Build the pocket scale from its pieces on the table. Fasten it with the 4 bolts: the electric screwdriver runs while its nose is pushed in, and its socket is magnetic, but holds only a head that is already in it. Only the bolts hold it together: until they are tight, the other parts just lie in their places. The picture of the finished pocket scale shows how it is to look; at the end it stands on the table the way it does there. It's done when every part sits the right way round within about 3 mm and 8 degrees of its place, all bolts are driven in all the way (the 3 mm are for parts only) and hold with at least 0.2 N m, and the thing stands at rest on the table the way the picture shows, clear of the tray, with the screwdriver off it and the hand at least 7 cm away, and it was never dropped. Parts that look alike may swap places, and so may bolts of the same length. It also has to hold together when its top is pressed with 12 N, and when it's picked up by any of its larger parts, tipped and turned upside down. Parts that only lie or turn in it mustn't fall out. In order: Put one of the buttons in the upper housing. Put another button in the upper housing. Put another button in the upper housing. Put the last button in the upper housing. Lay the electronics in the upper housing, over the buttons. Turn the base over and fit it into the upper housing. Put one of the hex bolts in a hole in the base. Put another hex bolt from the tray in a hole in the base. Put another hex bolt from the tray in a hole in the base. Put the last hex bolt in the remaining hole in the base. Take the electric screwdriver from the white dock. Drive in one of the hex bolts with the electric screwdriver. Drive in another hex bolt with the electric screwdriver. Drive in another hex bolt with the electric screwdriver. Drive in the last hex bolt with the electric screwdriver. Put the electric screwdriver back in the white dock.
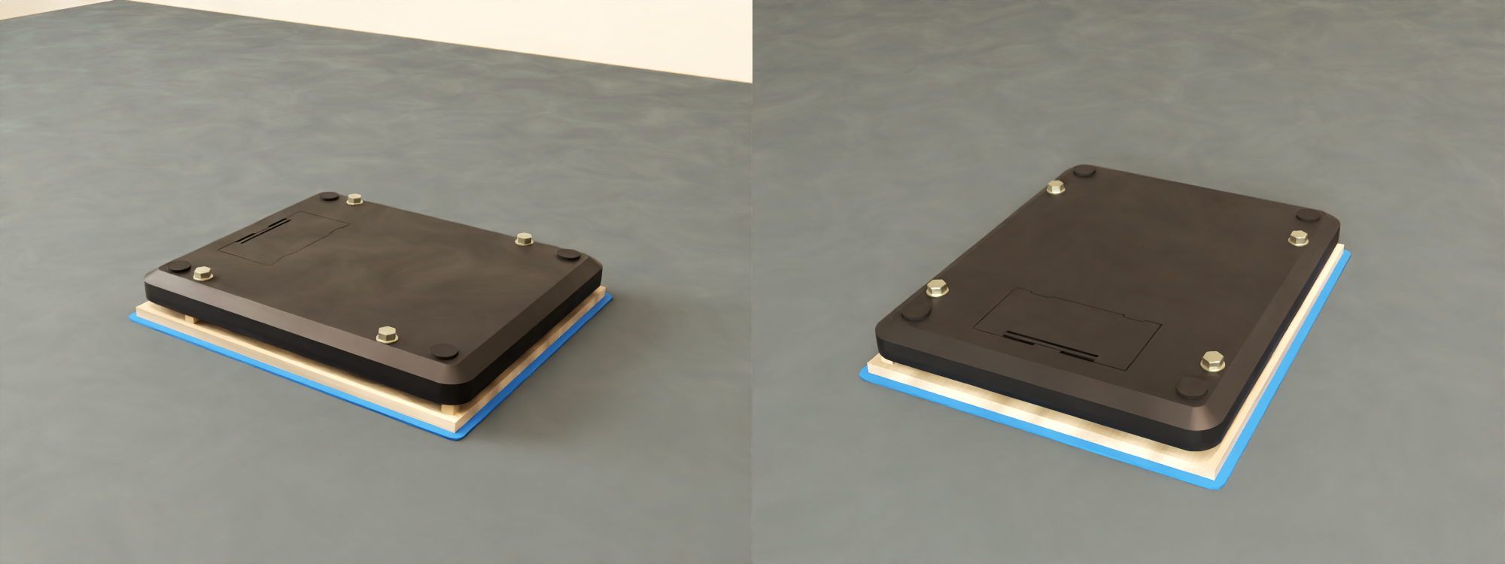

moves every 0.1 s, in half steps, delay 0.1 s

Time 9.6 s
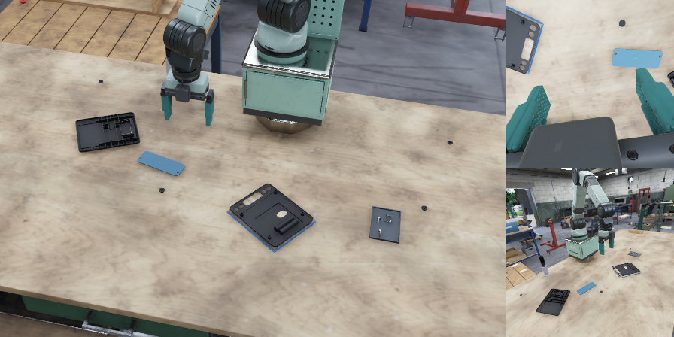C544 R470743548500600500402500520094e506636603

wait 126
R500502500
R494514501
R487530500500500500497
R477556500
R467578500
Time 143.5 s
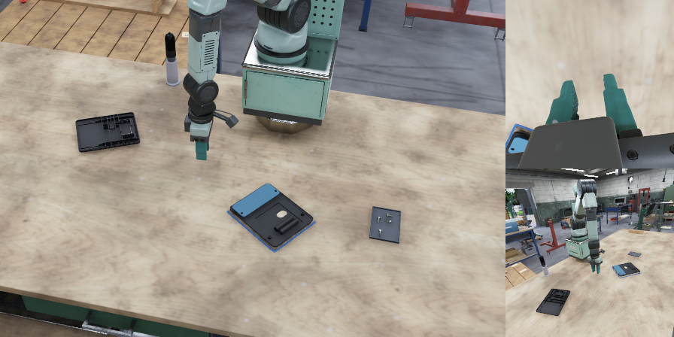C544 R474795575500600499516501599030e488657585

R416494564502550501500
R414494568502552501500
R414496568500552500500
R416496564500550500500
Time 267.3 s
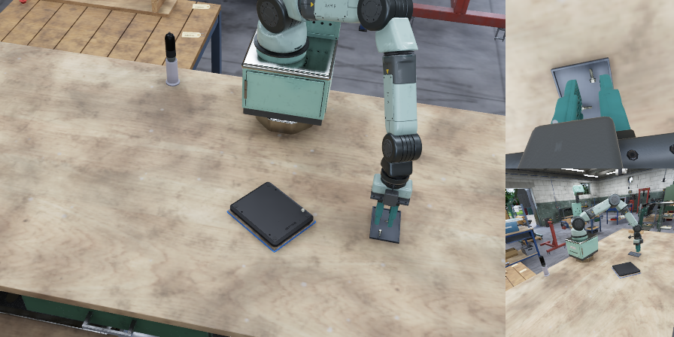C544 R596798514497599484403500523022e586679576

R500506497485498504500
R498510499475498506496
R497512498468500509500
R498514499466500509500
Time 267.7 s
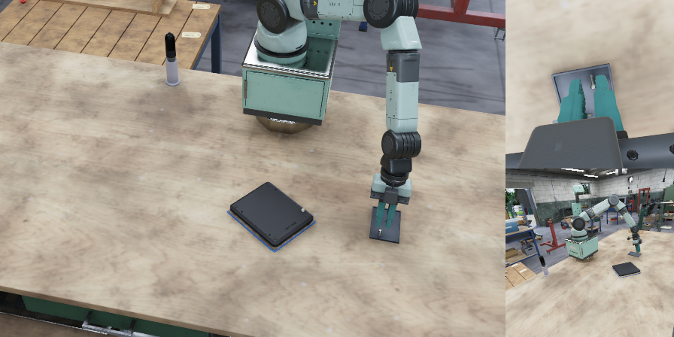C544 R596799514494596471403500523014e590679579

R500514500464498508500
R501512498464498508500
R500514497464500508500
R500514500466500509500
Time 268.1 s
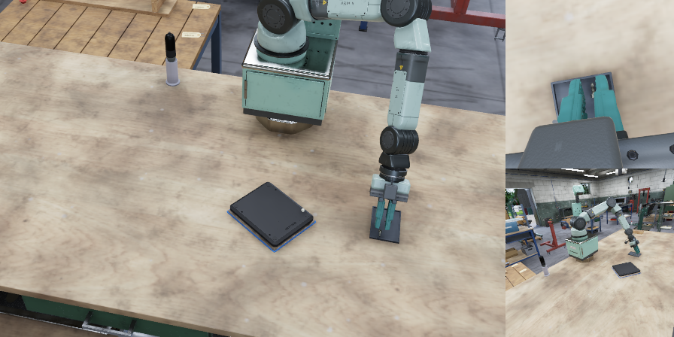C544 R596802513489585448402501522014e602685590

R498514499471500508500
R500514500479500504500
R500516500
R500512500
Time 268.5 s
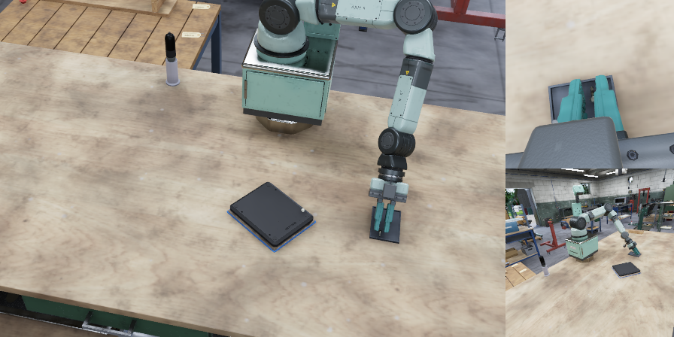C544 R596805513485573433402500522014e613699603

R500508500
R500506500
R500506500
R500506500
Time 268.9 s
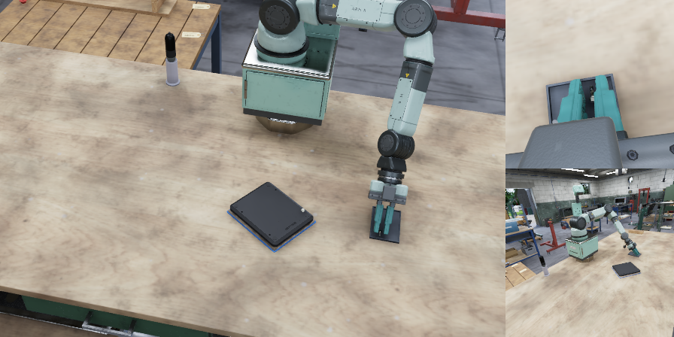C544 R596807513485573433402501522014e614701603

hold
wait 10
R500504500500500500495
hold
hold
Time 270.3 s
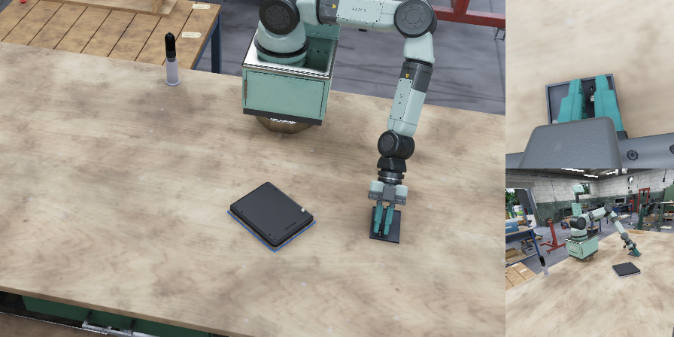C544 R596807513485573433402500522014e614702604

hold
R502504501500498500497
hold
hold
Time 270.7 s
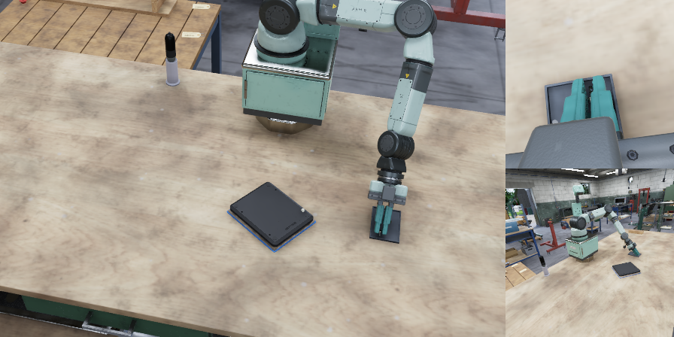C544 R596807513485573433402500522009e614702604

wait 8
R500502503510500497500
R501498506521500496500
R503492510539502492500
R503482512555502487500
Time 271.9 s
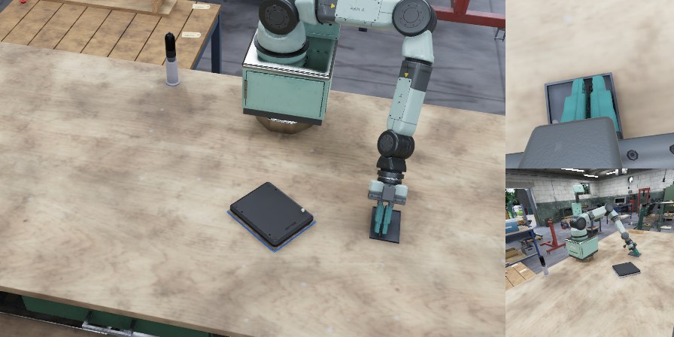C544 R596807514486577438402500521008e611697599

R494470511563502483500e378408390
R483464510566502480500
R457468500555508477500
R427480490540516477500
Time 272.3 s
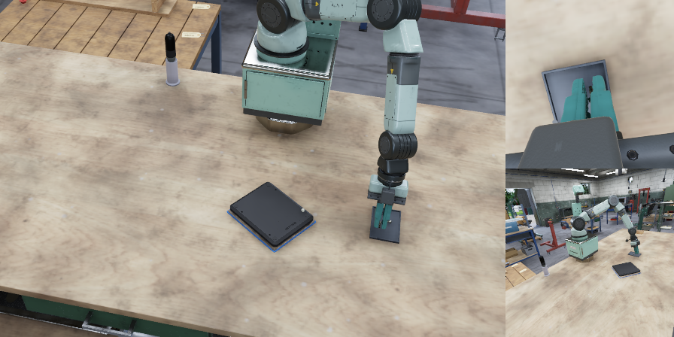C544 R595802516495597476403501523008e589680578

R408490485529520479500
R400490482523520480500
R399488484523520480500
R400490487523522483500
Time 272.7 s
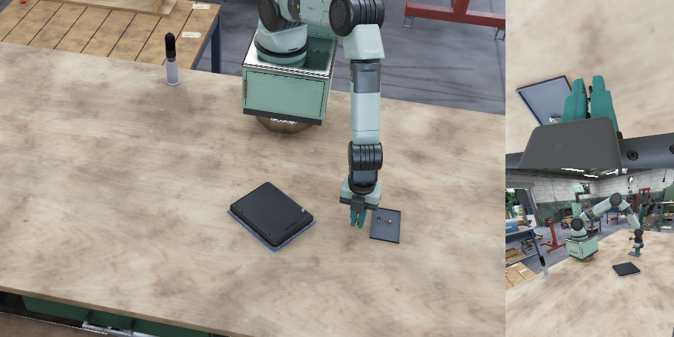C544 R577799513509600498407509536008e564676564

R402490486524520485500e417518470
R398490483526520485500
R404490485526520485500
R401488485525520487500
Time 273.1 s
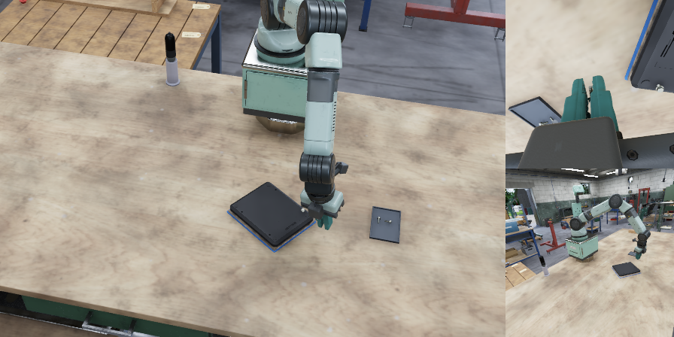C544 R556797510522597514415511552008e545679557

R401488485525520487500
R406488484527518488500
R411490485527518491500
R418492486524516491500
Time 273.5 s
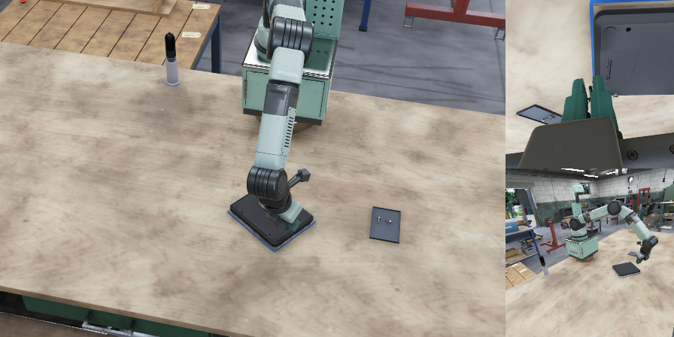C544 R534794507534590528425508566008e527690552

R434506488520512493500
R452526491514508495500
R475538496507506498500
R491536498503502500500
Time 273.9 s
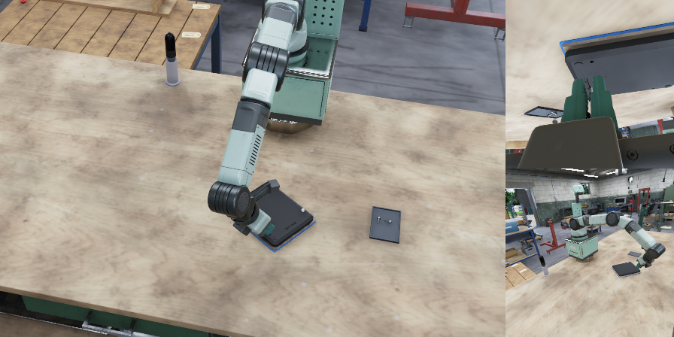C544 R521794504541583537431502573008e516706550

R498524499
R500510500500500500500
hold
hold
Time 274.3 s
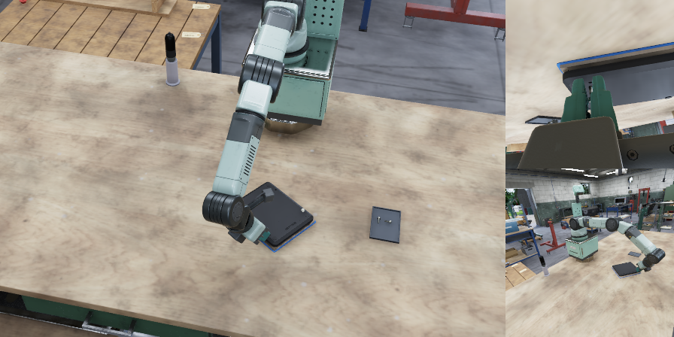C544 R519800504542582538433500574008e514712550

hold
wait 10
R502502501
R506506505
R510508507
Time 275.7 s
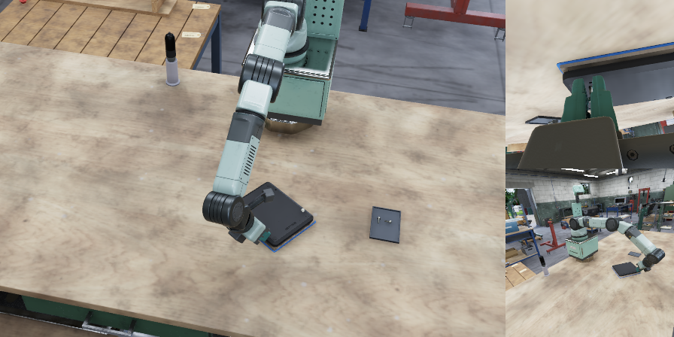C544 R519801504542582538433500574008e514712550

R511508508
R510506507
R505506506
R502504504
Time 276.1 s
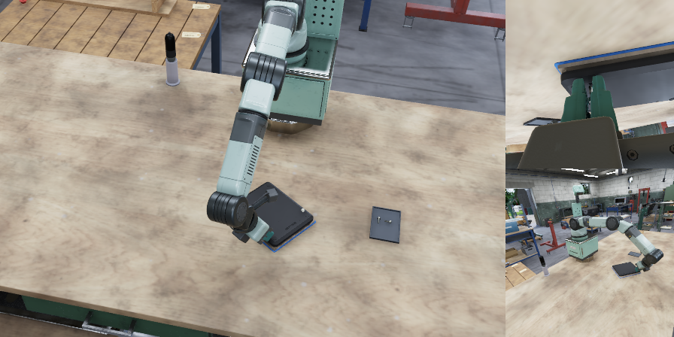C544 R521802506542582538433500574008e515710550

R500504503
R500504500
R500506500
hold
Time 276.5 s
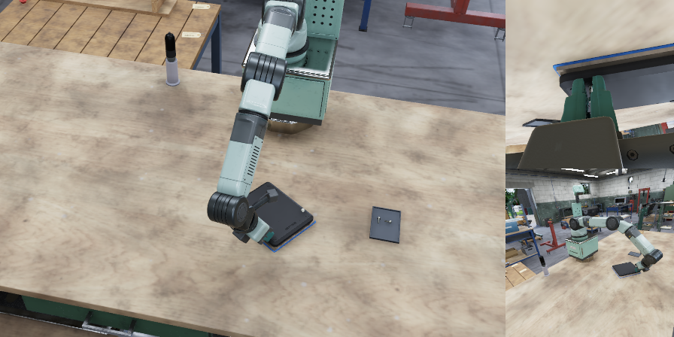C544 R521803506542582538433500574008e516710550

R499504502
R500502500
R500502500
hold
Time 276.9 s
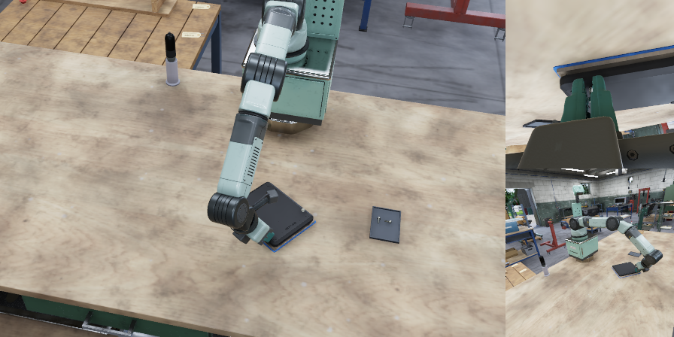C544 R521804506542582538433500574008e516711550

R503500500
hold
R502500497
hold
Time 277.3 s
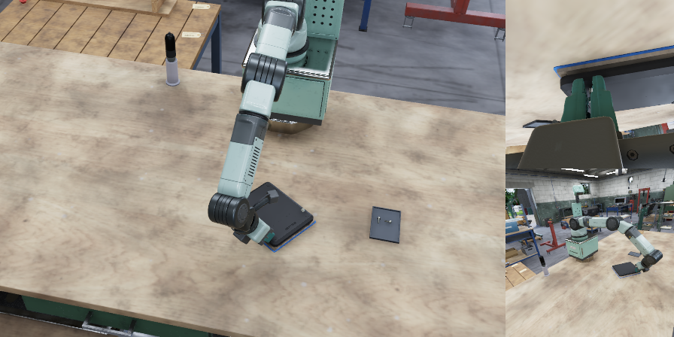C544 R522804506542582538433500574008e516711550

R500500497
R498500499
R500500500
hold
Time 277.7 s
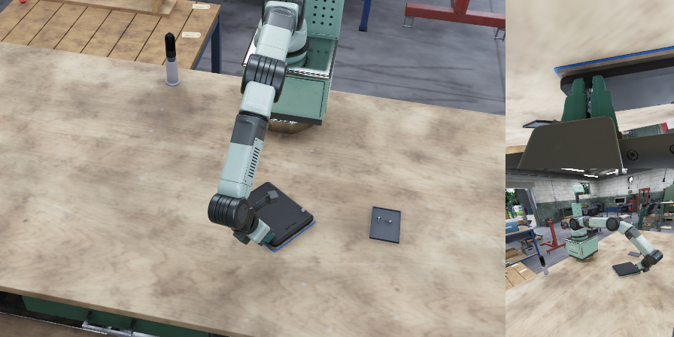C544 R522804506542582538433500574008e516712550

hold
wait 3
Re479500504
R500502500
R499504502
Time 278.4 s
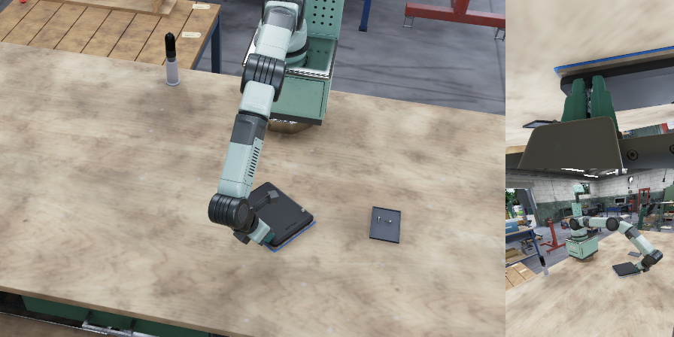C544 R522804506542582538433500574008e514711550

R500506503
R499504502
R500500500500500500506
hold
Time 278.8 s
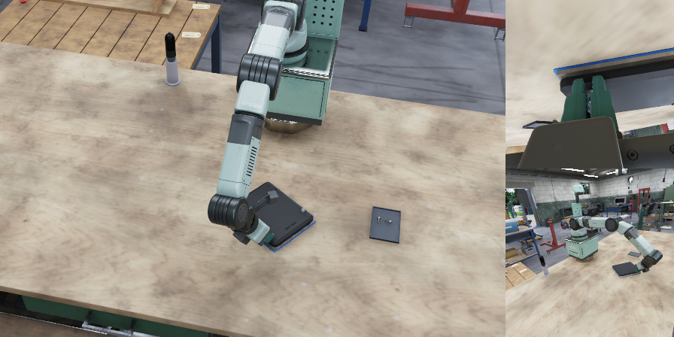C544 R522804506542582538433500574008e513711550

hold
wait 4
R500502500500500500495
R502502501
R502504501
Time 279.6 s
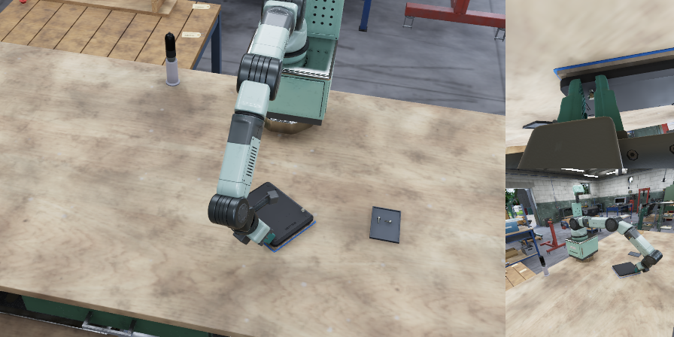C544 R522804506542582538433500574015e513711550

R503504500500500500497
hold
hold
R501504498500500500497
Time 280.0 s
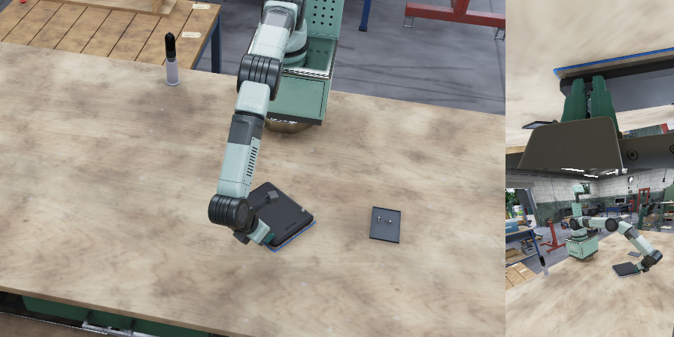C544 R521804506542582538433500574009e513711550

hold
R500504497
hold
R498504499
